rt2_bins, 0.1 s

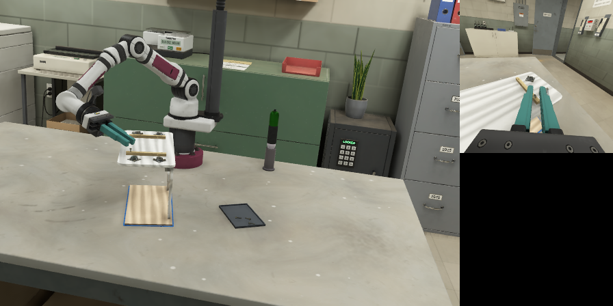R 510 -19 228, 33 90 -28, 94 -34 0, 13. Camera 1778 473 669, -94 -15 -32, -19 98 9

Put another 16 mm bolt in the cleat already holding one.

0 128 134 135 126 129 133 213
